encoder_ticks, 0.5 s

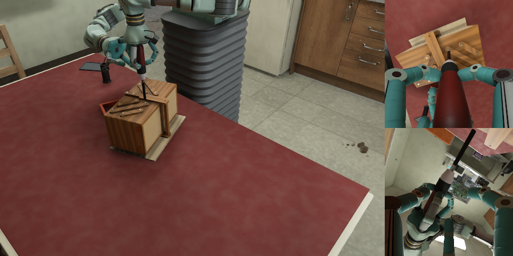R joints 65 22 -67 81 -57 46 9, 560 111 331, 2 99 -10, -100 2 0, 70, tips 0 -43 147, 37 22 146, -37 22 146. L joints 104 29 -95 80 -119 116 42, 575 181 335, 2 3 -100, 86 52 3, 26, tips 0 23 132, 18 -10 131, -17 -9 132. Torso joints 406. Base. Camera 1199 1000 835, -58 -54 -61, -67 74 -1
2784,2298,1286,2971,1400,2566,2146,70,0,-43,147,37,22,146,-37,22,146,3231,2379,969,2953,691,3371,2531,26,0,23,132,18,-10,131,-17,-9,132,406,0,0,2048

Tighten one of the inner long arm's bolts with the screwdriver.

2784,2298,1286,2972,1400,2565,2146,70,0,-43,147,37,22,146,-38,22,146,3204,2382,993,2956,658,3384,2775,11,1,6,120,-1,6,115,-5,-1,122,406,0,0,2048
